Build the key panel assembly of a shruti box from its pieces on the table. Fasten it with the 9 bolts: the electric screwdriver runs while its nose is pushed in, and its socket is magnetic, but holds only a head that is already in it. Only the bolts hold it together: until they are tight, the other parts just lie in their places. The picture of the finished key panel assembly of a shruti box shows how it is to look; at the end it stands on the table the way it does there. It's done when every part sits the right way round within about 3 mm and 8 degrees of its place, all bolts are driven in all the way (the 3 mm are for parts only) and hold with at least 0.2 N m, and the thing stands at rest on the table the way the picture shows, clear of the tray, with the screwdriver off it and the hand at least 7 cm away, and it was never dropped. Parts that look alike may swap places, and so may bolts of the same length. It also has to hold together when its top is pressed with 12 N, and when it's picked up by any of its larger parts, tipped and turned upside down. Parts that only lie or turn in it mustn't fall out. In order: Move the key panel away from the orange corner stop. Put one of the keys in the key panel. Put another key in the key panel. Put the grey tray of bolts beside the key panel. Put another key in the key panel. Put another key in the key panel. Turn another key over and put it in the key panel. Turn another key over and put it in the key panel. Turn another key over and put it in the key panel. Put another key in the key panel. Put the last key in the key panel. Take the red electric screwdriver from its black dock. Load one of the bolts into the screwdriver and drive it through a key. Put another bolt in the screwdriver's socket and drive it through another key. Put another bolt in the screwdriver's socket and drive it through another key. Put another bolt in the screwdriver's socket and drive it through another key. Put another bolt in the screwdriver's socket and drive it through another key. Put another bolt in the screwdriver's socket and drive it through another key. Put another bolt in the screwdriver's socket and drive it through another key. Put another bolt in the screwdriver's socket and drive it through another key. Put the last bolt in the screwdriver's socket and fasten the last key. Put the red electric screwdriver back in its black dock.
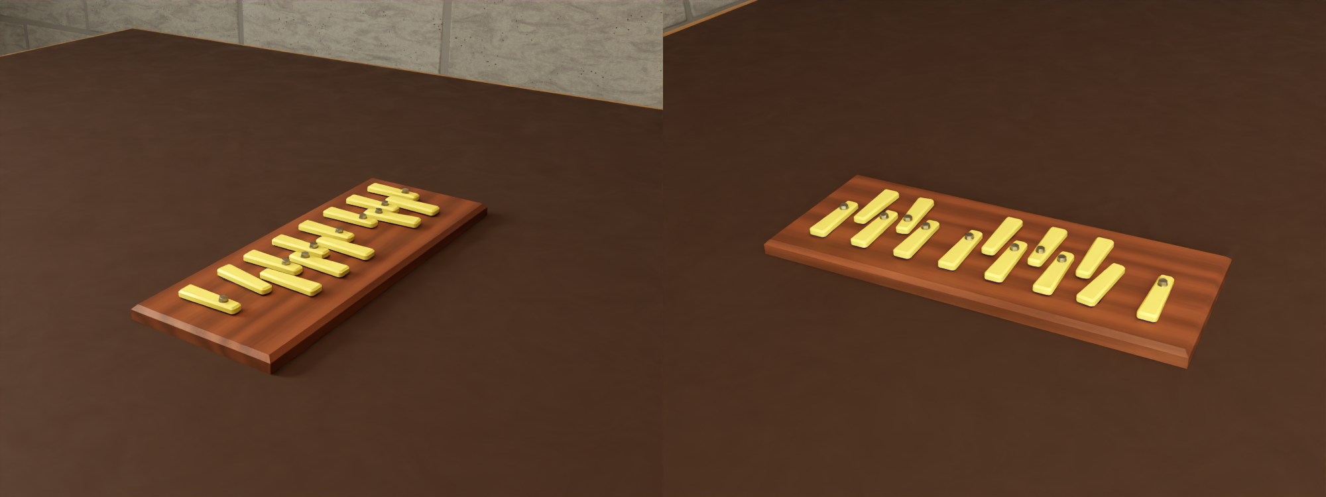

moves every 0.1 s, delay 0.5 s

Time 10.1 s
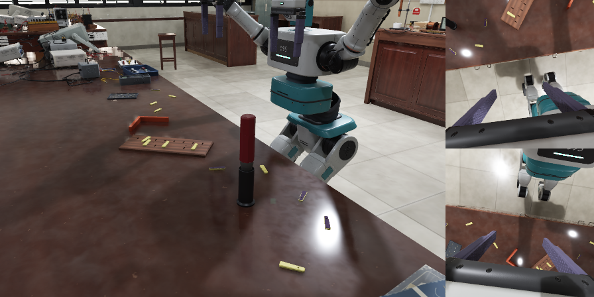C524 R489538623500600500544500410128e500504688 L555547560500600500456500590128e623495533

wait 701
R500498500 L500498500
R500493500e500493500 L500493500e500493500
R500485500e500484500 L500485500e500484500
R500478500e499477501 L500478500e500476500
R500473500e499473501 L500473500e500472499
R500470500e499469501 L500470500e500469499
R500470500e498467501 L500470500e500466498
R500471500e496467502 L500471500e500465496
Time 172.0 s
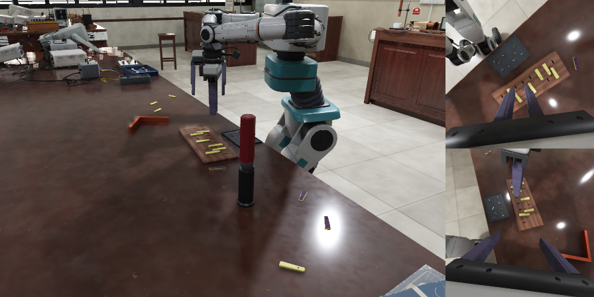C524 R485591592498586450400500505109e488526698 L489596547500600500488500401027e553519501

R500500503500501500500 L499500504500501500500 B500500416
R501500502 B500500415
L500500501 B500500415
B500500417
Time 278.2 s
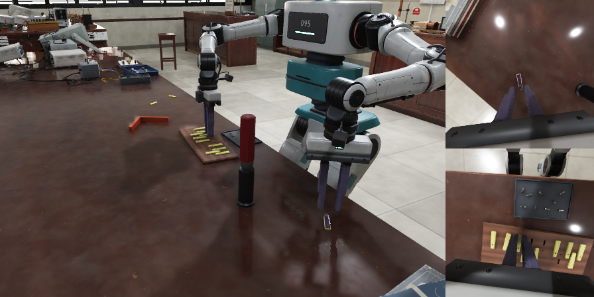C524 R488619550501600500537500407012e490537624 L564613421500600500402500517027e630539455

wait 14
L500501500
L500505500
L499509501
L499514502
L500517502
L501515501
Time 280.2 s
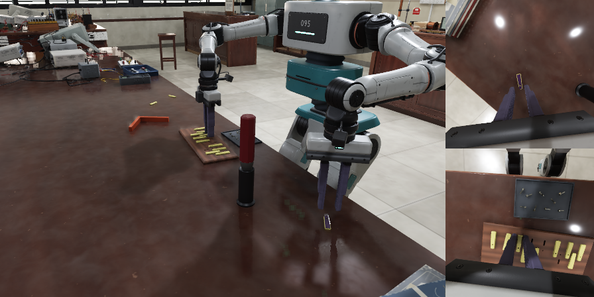C524 R488619550501600500537500407020e490537624 L564613421500600500402500517027e630539455

L500510501
L500505501
hold
hold
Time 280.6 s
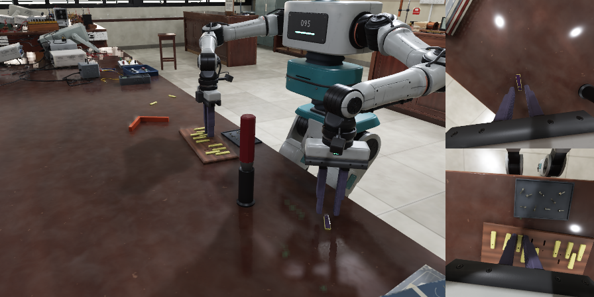C524 R488619550501600500537500407020e490537624 L563618422500600500402500517027e629540455

L500500500500500500473
hold
hold
hold
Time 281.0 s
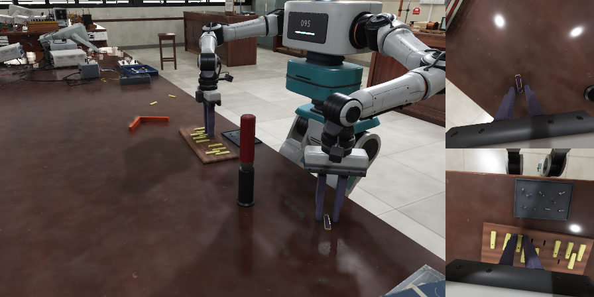C524 R488619550501600500537500407020e490537624 L563621422500600500402500517027e629542456

hold
hold
hold
hold
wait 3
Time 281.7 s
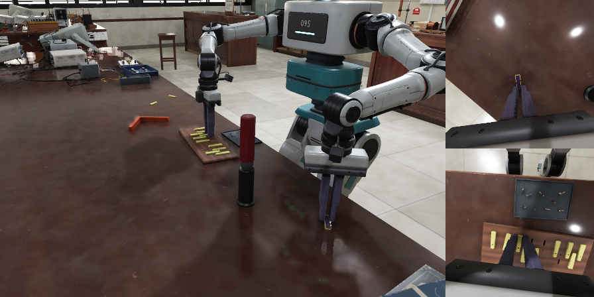C524 R488619550501600500537500407020e490537624 L563621422500600500402500517010e629542456

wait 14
R500499500 L500499500
R500494500 L500494500
R501488500 L500486500
R501479500 L500478503
R501473500500503500500 L498474509502499500500
R504477499500512500500 L492477524509496499500
R508483498500521500500 L486484539516494498500
R513489498500526499500 L481489547518493497500
R516491499500527496504 L479491550519492498500
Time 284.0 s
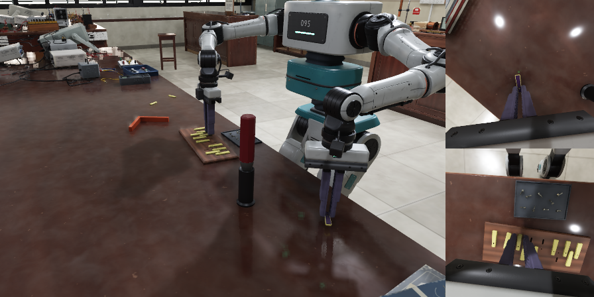C524 R488616550501600500537500407020e490536624 L563617422500600500402500518010e629541455

R515494499500523487500 L480491551519492499500e485504501
R514495499498519478500 L481492551519492499500
R513496499496517474500 L480491551520492500500
R513496498495516475500 L480491551520492501500
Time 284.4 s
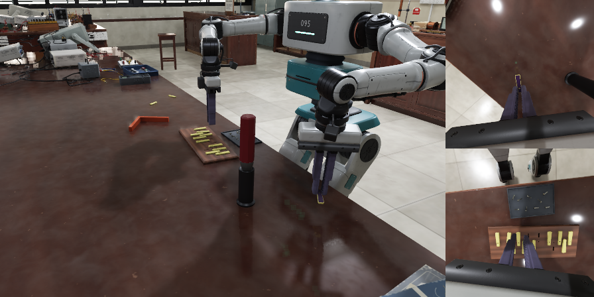C524 R491606550500600500516500401020e489532625 L559608435501599515401499511010e627539455

R513495497493516476500 L481490550519491502500
R513494496491517476500 L481490551519492502500
R512493496489517476500 L480488550519492503500
R511492496488517477500 L480488549519492503500
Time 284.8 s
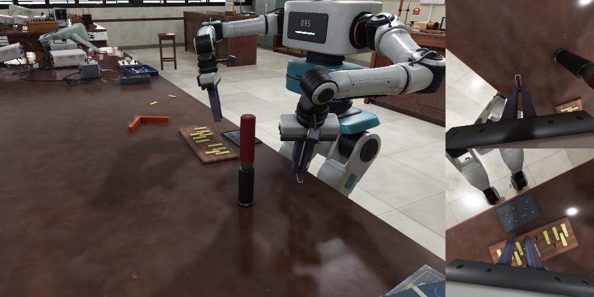C524 R497604549523597495482499402024e489533626 L550604457499591542400500499010e621542456

R511492496487516478500 L480488548519492504500e505511502
R511492496486516479504e511523535 L479489548519491505500
R510491496484517480500 L478489548519491505500
R508490496482517481500 L478488548519492506500
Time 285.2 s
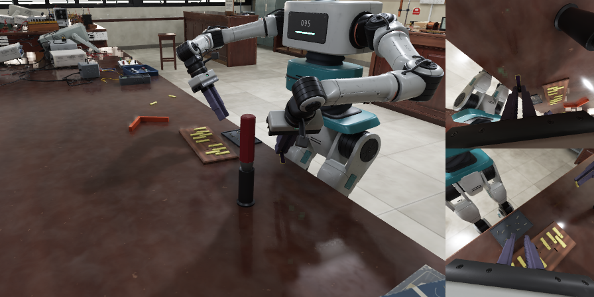C524 R503601548553581475458500409024e490542634 L541600479491575566401500486010e619546457

R507491496481516482500 L478488547518492506500
R505491496481516484503 L478488545518491506500
R505491497482515486500 L479488546518491507500
R504492498484513488500 L480488546517492508500
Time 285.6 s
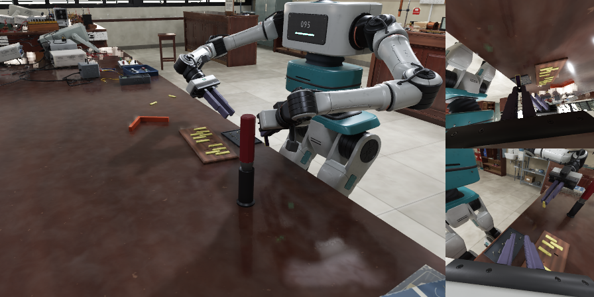C524 R508598546565554447437500423024e493552648 L532595500478553582403500474010e620552458

R503495499488510492500 L482489542516493508500
R501497500492506495500 L485490535514493507500
L490492525509495505500
L494495515505497503500
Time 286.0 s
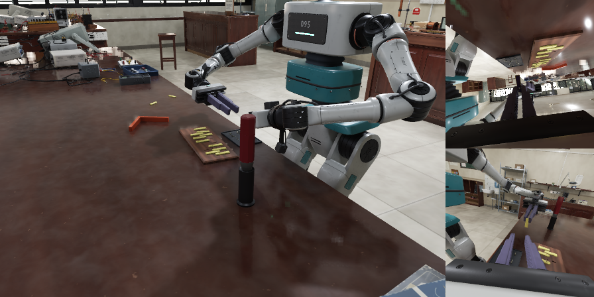C524 R511593544558519421420499441028e503564662 L522589520464527589407500462010e621560462

R501500499500500500500 L497497506
hold
L500500500500500500500
hold
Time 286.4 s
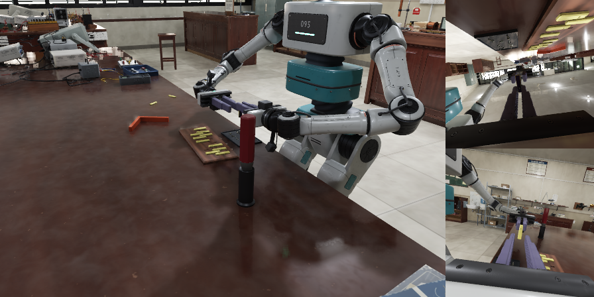C524 R512591544549500413413500451027e511572668 L515584537453503588412500453010e621572469

hold
hold
hold
hold
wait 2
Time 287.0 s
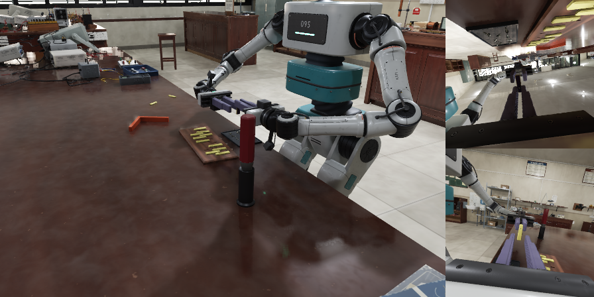C524 R512591544549500413413500451027e511572668 L514583540451499587413500451010e621575471

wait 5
R502500497
R504501493500499499500
R506501491
R506500492
R505500493
R503500494
R502500496
hold
hold
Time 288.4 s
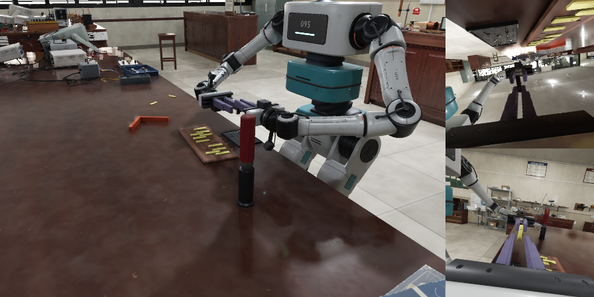C524 R514591541549500413413501451027e511573666 L514583540451499587413500451010e621575471

R499500501500500500473
hold
R500500500
hold
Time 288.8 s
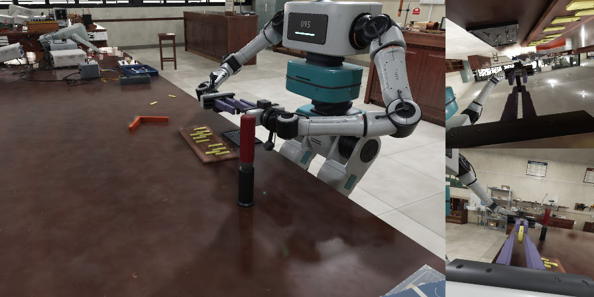C524 R515591539549500413413501451027e511574665 L514583540451499587413500451010e621575471

hold
hold
hold
hold
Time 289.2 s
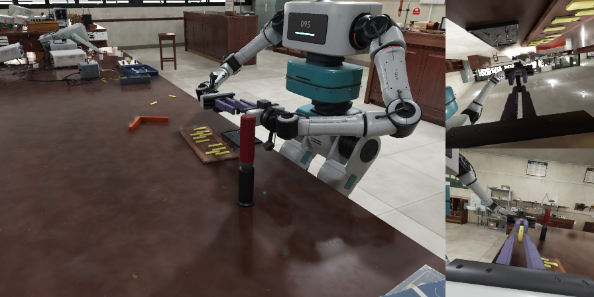C524 R515591539549500413413500451027e511574665 L514583540451499587413500451010e621575471

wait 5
L499500500500500500517
hold
hold
L500500500
hold
hold
hold
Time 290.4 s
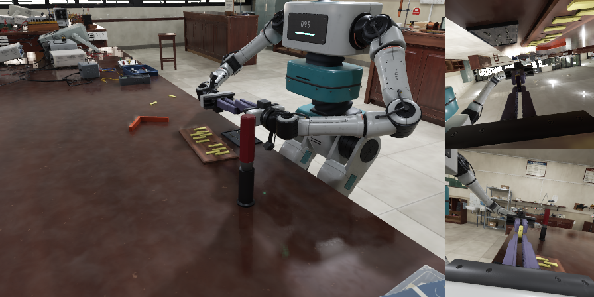C524 R515591539549500413413501451012e511574665 L514583540452499588412500452010e621575471

hold
hold
hold
hold
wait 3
